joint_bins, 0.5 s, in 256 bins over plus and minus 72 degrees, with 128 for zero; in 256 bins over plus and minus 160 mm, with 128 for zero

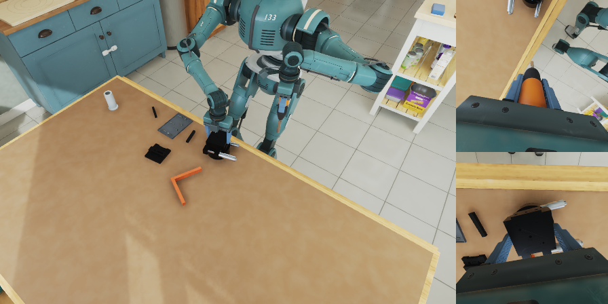R joints 73 -4 -89 63 -106 84 -129, 477 83 85, 0 0 -100, -28 96 0, 82. L joints 88 71 -70 125 -80 105 -15, 350 291 294, 0 0 -100, -94 -35 0, 35. Torso joints 402. Base. Camera 1115 646 1019, -50 -40 -77, -63 78 0

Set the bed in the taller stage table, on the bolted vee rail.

127 127 127 126 128 127 127 167 128 128 128 128 128 128 128 60 128 128 128 128
